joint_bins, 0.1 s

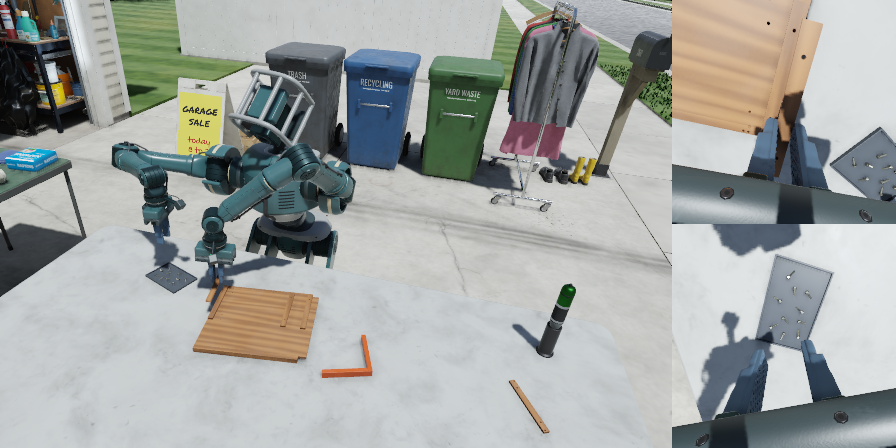R joints 114 69 -98 125 -75 96 -43, 349 -271 153, 0 0 -100, 98 17 0, 34. L joints 129 -7 -131 93 -40 51 -102, 404 -59 79, 0 -5 -100, 21 -98 5, 14. Torso joints 256. Base. Camera 1361 550 930, -83 -21 -51, -27 96 4

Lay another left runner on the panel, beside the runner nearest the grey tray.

128 128 128 128 128 128 128 79 125 128 130 126 124 132 129 1 128 128 128 128
